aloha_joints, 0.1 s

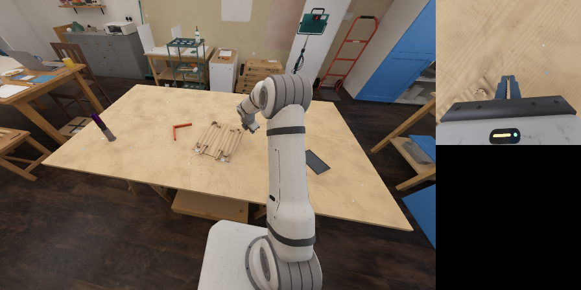R joints -14 40 93 -37 38 -91, 695 77 66, 32 -29 -90, -73 -68 -4, 6. Torso joints 405. Base. Head 10 48. Camera 1 165 675, 66 12 -74, 18 -98 0
[-0.247, 0.705, 1.626, -0.638, 0.660, -1.586, 0.06, 0.405, 0.000, 0.000, 0.000, 0.182, 0.836]

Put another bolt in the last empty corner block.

[-0.373, 0.763, 1.559, -0.881, 0.763, -1.328, 0.00, 0.405, 0.000, 0.000, 0.000, 0.182, 0.836]
